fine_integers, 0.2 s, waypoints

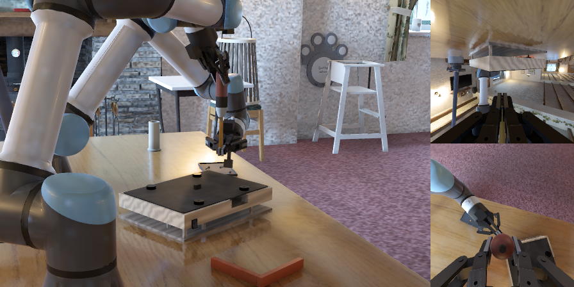R 514 200 319, 45 12 -89, 27 -96 1, 33. L 532 220 107, -50 -86 -13, 86 -50 0, 2. Camera -56 -1439 525, 32 92 -22, 95 -32 2
51443,20044,31868,-29707,-4208,-7344,3257,53207,21981,10682,17008,9838,-15006,191

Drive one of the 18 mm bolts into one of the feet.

51287,19882,31967,-29688,-4203,-7366,2277,53193,21991,10712,17000,9830,-15011,141
